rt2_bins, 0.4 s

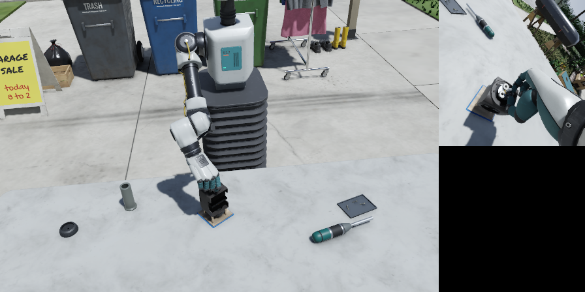R 633 -150 895, 0 -1 -100, 83 56 -1, 4, tips 17 33 106, 19 59 108, 7 45 65, -10 42 58, -21 41 53. Base. Camera 1587 -161 1750, -81 4 -58, 10 99 -6

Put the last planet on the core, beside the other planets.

0 127 130 128 128 128 128 255 128 128 128 128 128 128 128 128 128 128 128 128 128 128 128 128 128 128
